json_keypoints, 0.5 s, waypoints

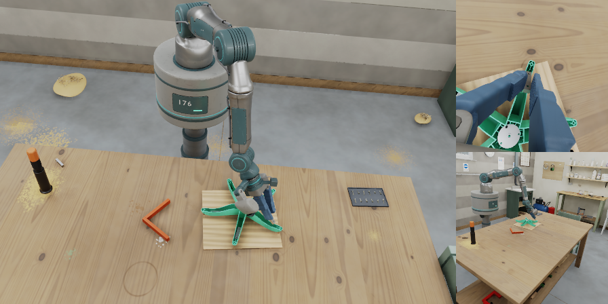R 581 341 82, 29 47 -83, 90 -43 7, 10. Base. Camera 1497 188 1283, -71 -1 -70, -7 100 6
{"arm": {"points": [545.6, 284.6, 182.1, 567.0, 347.9, 81.3, 594.4, 334.7, 83.4]}, "base": [0.0, 0.0, 0.000]}

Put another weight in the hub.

{"arm": {"points": [539.7, 282.2, 160.9, 567.0, 345.0, 61.5, 590.0, 333.1, 63.7]}}
